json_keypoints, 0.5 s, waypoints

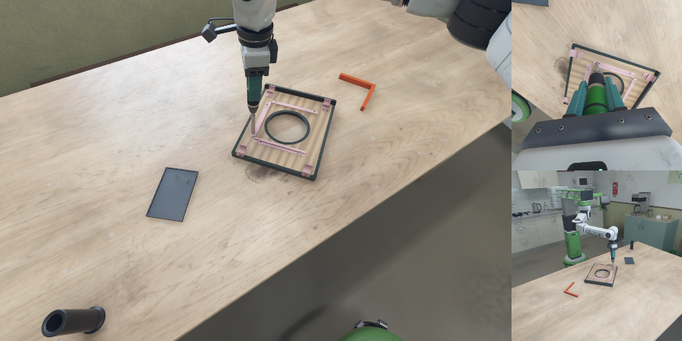R 887 -69 186, 2 2 -100, 92 -40 1, 31. Base. Head -31 59. Camera 500 160 560, 44 -27 -86, -52 -85 0
{"arm": {"points": [885.3, -71.5, 305.9, 864.0, -59.1, 185.7, 910.5, -79.5, 186.1]}, "base": [0.0, 0.0, 0.000], "head": [-0.546, 1.033]}

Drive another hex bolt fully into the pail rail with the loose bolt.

{"arm": {"points": [888.7, -72.4, 300.5, 880.3, -66.0, 180.6, 898.7, -74.1, 180.5]}}
